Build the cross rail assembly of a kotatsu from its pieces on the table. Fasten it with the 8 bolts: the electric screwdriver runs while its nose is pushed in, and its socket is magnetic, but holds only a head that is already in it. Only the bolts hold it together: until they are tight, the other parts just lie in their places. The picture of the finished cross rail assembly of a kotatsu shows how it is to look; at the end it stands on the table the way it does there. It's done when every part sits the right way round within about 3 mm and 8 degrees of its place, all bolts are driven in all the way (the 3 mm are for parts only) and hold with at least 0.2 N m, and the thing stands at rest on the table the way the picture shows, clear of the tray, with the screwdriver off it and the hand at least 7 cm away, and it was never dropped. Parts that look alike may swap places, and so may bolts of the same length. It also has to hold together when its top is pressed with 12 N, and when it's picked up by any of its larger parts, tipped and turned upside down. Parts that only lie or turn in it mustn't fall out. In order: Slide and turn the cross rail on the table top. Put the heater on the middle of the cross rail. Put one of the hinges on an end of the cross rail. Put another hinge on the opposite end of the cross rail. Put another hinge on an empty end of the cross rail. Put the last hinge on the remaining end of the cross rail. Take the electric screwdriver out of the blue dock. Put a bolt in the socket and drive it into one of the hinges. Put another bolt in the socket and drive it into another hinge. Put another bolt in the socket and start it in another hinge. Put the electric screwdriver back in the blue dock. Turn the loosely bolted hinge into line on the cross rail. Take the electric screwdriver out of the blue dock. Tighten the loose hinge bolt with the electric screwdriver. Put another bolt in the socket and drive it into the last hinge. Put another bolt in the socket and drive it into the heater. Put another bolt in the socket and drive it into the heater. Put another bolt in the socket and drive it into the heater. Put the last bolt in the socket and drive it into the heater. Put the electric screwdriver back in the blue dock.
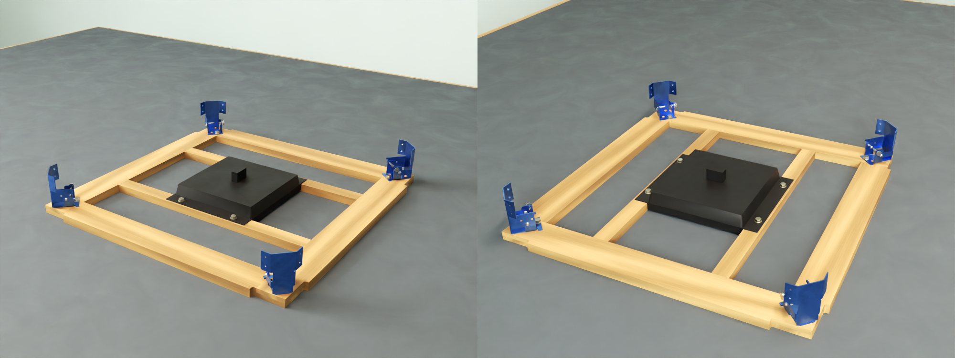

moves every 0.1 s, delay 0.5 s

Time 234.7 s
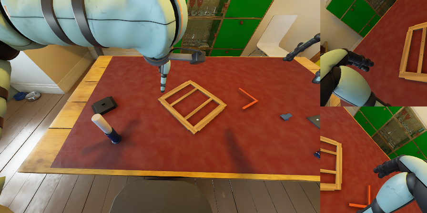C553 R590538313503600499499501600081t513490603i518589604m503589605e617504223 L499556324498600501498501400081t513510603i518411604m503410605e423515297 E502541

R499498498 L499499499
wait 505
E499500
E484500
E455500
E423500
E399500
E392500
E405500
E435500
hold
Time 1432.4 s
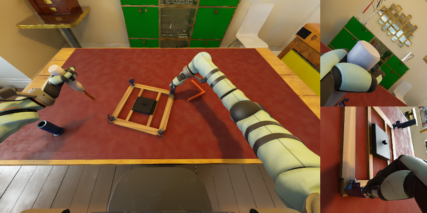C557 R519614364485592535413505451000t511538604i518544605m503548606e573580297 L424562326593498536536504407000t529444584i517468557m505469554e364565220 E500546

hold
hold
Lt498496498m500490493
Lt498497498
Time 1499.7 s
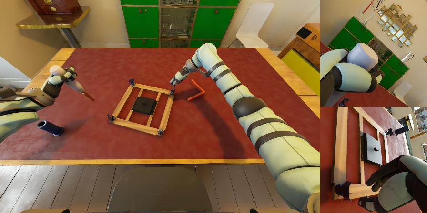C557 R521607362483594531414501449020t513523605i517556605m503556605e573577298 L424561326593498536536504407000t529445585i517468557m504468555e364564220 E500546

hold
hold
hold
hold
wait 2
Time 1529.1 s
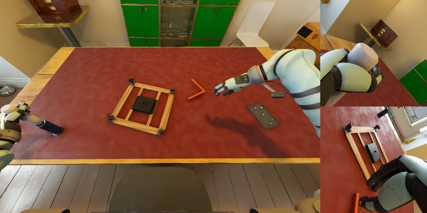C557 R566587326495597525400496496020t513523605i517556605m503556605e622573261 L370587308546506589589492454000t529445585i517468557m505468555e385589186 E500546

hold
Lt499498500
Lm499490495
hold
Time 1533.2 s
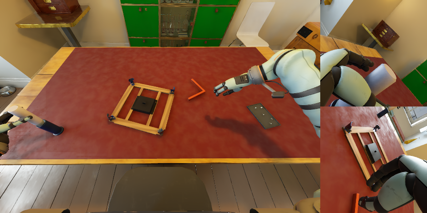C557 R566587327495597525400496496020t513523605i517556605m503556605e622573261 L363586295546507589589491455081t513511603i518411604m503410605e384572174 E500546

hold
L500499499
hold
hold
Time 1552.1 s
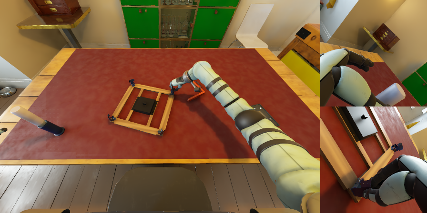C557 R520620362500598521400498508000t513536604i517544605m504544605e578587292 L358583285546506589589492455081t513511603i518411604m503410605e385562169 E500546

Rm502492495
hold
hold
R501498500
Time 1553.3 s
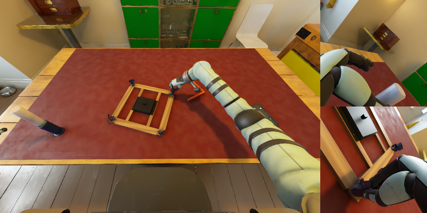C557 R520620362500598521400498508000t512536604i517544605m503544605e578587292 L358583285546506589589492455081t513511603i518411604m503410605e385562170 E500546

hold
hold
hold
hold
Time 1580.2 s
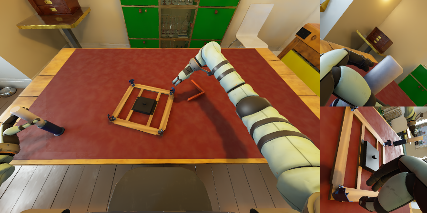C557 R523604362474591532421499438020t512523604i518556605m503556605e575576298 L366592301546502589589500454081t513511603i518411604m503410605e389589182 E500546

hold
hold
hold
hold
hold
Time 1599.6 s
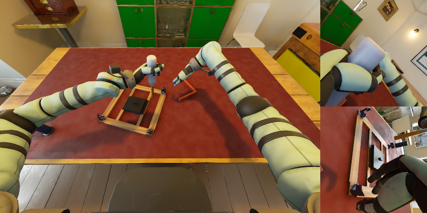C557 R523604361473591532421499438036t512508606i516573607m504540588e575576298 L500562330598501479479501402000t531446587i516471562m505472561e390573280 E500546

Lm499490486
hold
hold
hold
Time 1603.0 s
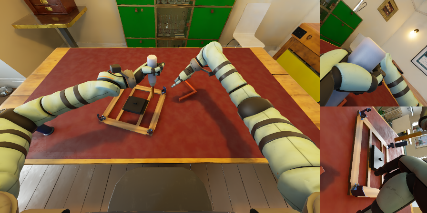C557 R527604360475591533419498441043t513502601i513578604m505536563e578577296 L501563333598501479479501402000t531446586i516471562m505473561e390571281 E500546

R544503478497513502500t501510499i501490500 L509513538501499499500
R543502478497513502500t501509499i501488500 L507516529t498491494
R542502479497514502500t501506500i501489500 L505519518
R542501478497514502500t501504500i501495500 L502516509
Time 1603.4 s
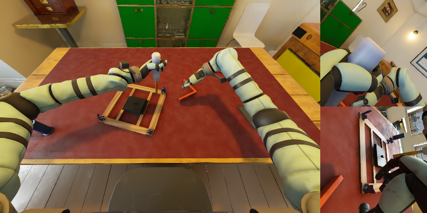C557 R541605353478591535411495455025t513513591i513567592m505536563e594583285 L505567347598499478478503402000t531446586i516471562m505473561e398560291 E500546

R542501477498513502500t500505500i500496500 L500512502
R542502477498513502500t499496500i500498499m500501499 L499506499m500490486
R543502478497514502500t500499498i501493497m500500498
R543502479497514502500t500504497i502490495m500500497e513499467
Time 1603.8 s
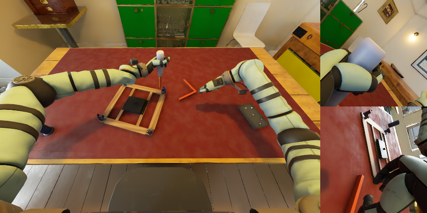C557 R561607343483592535403491476009t514524590i515554592m505536563e609585269 L508575360598498478478504402000t530446586i516471562m504473561e410558298 E500546

R542503479498514502500t501509496i502489495m500500497
R543504479498514501500t501509497i501493497m500500497
R545503480498513501500i500498499m500500497
R544503480498513501500t499499502i498509504m500500502 Lt497491494
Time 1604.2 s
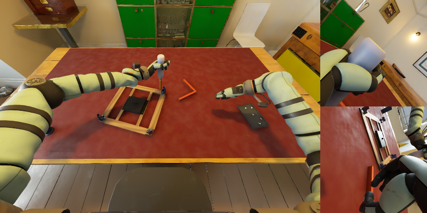C557 R581608334487593535401487497006t514524590i515549591m505536562e620584252 L508579361598498479479504402000t530446586i516471562m504473561e411560298 E500546

R543503479497514502500m500500504 Lm501490487
R543502479497514502500t500497503
R542502479498514501500t500498502
R539501481498513501500
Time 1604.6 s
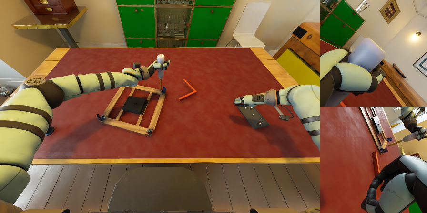C557 R601610325492593535403485519000t515531587i517541588m505536558e624582237 L508579361598498479479504402000t530446586i516471562m504473561e411560298 E500546

R534501484498511501500
R524501489498508500500 Lt498491494
R514500493499505500500
R506499496 L499498499501500500500m500490486
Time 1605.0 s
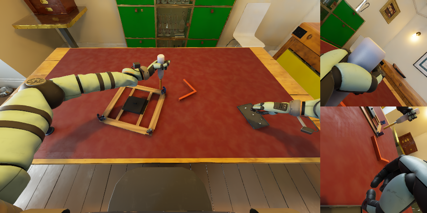C557 R620612316496594533410483540001t515529590i515549591m505536562e626580226 L508579361598498479479504402000t530446586i516471562m505473561e411560298 E500546

hold
hold
hold
Lm499490487
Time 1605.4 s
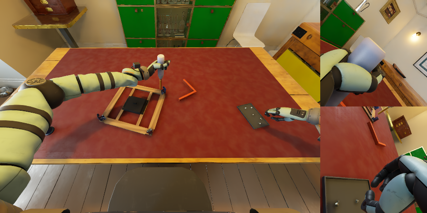C557 R632613311499595531416482552002t515529591i515550591m505536562e627579222 L508579361598498479479504402000t530446586i516471562m505473561e411560298 E500546

hold
Lt499491494
hold
hold
Li502492480
hold
hold
Lm500490486
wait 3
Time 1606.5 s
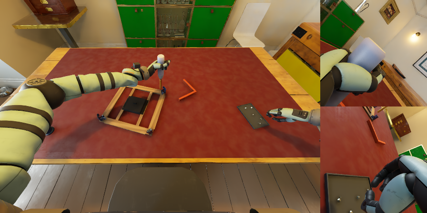C557 R632613311499595531416483552002t515529591i515550591m505536562e627579222 L508579361598498479479504402000t531446586i517471562m505473561e411561298 E500546

hold
Lm501490486
hold
hold
hold
hold
Lm500490486
Lt497491494
hold
Lm499490486
hold
Li501492480
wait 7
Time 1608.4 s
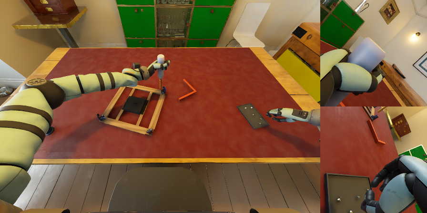C557 R632613311499595531416483552002t515529591i515550591m505536562e627579222 L508579361598498479479504402000t530446585i516471562m504473561e411561298 E500546

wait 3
R499498499500501500500 L499498498m501490486
R499498499499505501500 L499503496502500501500
R499499499498510501500 L500508494503500501500
R498500499498516502500 L500514495
R498501499497522503500 L500517497
R499502499496525503500 L502512498
R499502499496525503500 L504505499501500501500
R499502499497525503500 L502502500t499491494m500490486
R498502499497525503500 L501502499
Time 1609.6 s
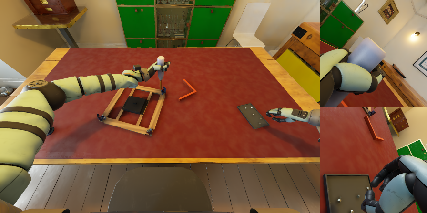C557 R632613311501596528423483561002t515529591i515550591m505536562e626579219 L508582360598499479479507402000t530446585i516471562m505473561e411564298 E500546

R498502499496525503500e502492496
R498502500496525503500 L499500498
R499501500497526503500
R499502499497526503500 Lm499490487
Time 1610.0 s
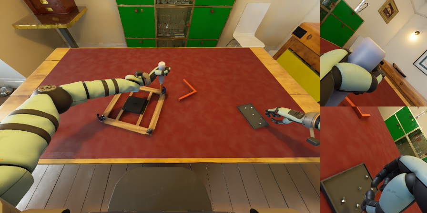C557 R632615310506598521452485586002t515529591i515550591m505536562e627576212 L510588360598499479479507403000t530446585i516471562m505473561e414567298 E500546

R499502499496526504500
R500502499496525504500
R500502500497525503500e497514512
R500502500497525503500
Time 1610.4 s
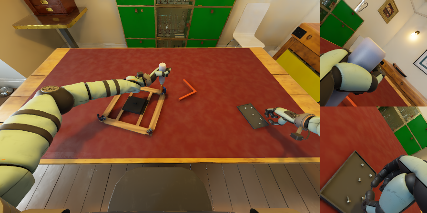C557 R631617310508599512489489599002t515529591i515550591m505536562e628573211 L510589360598499479479507403000t531446585i516471562m505473561e414567298 E500546

R500505499496523503500 Lt498491495
R500507499497519502500
R499509499498512501500
R498509499
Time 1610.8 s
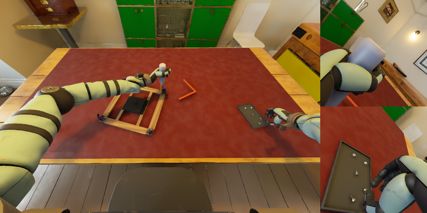C557 R630619310506600504528495596002t515529591i515550591m505536562e627577214 L510589360598500479479507402000t531446585i516471562m504473561e414567298 E500546

R499505499 Lt497490494m500490486
hold
hold
hold
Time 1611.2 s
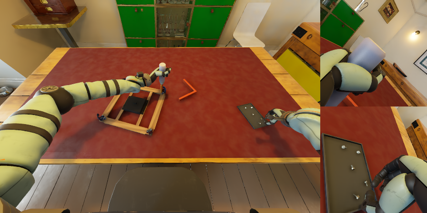C557 R630622310502600498557501582002t515529591i515550591m505536562e625581219 L510589360598500479479507402000t531446586i516471562m504473561e414567297 E500546

Lt498490493
hold
Lm501490487
hold
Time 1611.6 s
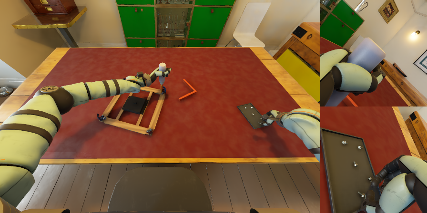C557 R630624311502600497558501581002t515529591i515550591m505536562e625582219 L510589360598500479479507402000t530446587i516471562m504473561e414567298 E500546

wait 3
Li502492480
hold
hold
Lm500490486
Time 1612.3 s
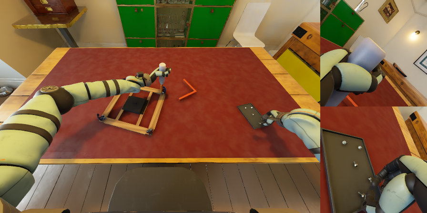C557 R630624311502600497558501581002t515529591i515550591m505536562e625582219 L510589360598500479479507402000t530446586i516471562m505473561e414567298 E500546

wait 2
Lm499490486
hold
Lt498490494
hold
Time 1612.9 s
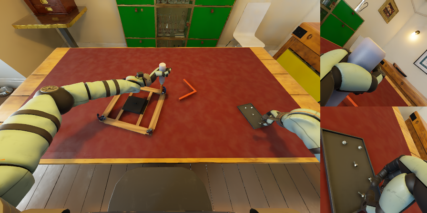C557 R630624311502600497558501581002t515529591i515550591m505536562e625582219 L510589360598500479479507402000t530446586i516471562m505473561e414567298 E500546

hold
hold
hold
Lt499490493
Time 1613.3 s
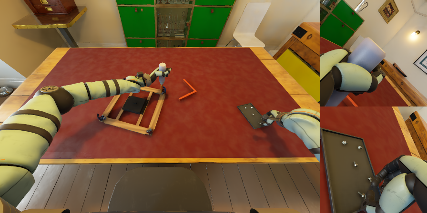C557 R630624311502600497558501581002t515529591i515550591m505536562e625582219 L510589360598500479479507402000t531446587i516471562m504473561e414567298 E500546

hold
hold
Lm500490487
hold
hold
L499497499
L498497500
hold
L499498500t497490493
Lm501490486
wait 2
Li501492480
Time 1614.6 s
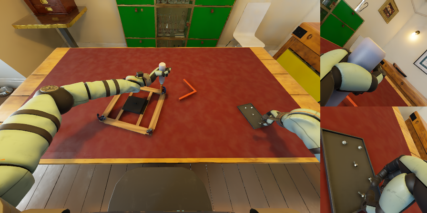C557 R630624311502600497558501581002t515529591i515550591m505536562e625582219 L510589360598499479479507402000t531446586i517471562m504473561e414567298 E500546

hold
hold
Lm499490487
hold
hold
Lt498491494
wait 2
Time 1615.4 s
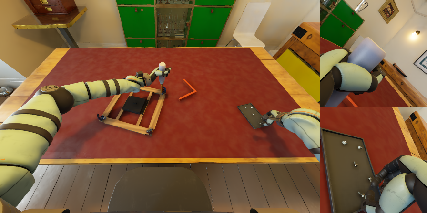C557 R630624311502600497558501581002t515529591i515550591m505536562e625582219 L510589361598499479479507402000t530446586i516471562m505473561e414567298 E500546

hold
hold
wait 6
Lm501490486
hold
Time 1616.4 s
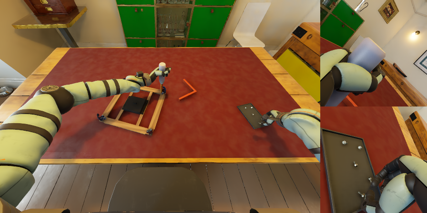C557 R630624311502600497558501581002t515529591i515550591m505536562e625582219 L510589361598499479479507402000t530446586i516471562m505473561e414567298 E500546

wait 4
Lm500490486
hold
hold
L499500498
L499502498m499490486
L499502499
L499502499
L498504498
hold
hold
L498502500
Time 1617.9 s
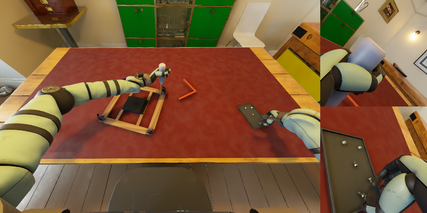C557 R630624311502600497558501581002t515529591i515550591m505536562e625582219 L510590361598499479479507403000t530446586i516471562m504473561e415568298 E500546

hold
L498502500
Lm500490486
R499498500
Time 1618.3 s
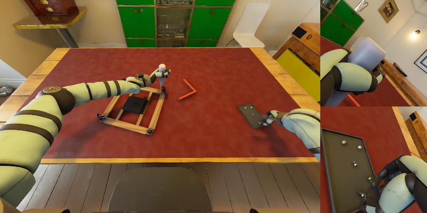C557 R630624311502600497558501581002t515529591i515550591m505536562e625582220 L510591361598500479479507403000t530446586i516471562m504473561e415568298 E500546

hold
L497502499
hold
hold
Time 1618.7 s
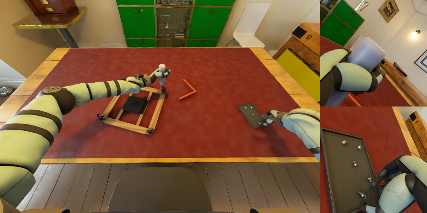C557 R630624311502600497558501581002t515529591i515550591m505536562e625582220 L510591361598500479479507403000t530446586i516471562m504473561e415568298 E500546

hold
L499502499
hold
hold
